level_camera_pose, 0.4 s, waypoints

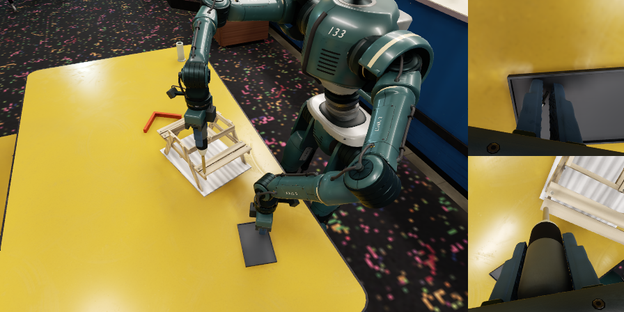R -97 617 701, -1 100 0, 24 0 97, 36. L 92 870 549, 0 100 0, -13 0 -99, 9. Base. Camera 885, 0 70 71, 100 0 0
R476654425499600500524500597036 L523717387500600500487500401009 B500500500

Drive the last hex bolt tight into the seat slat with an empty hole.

R476655425499600500524500597000 L523718387500600500487500401000
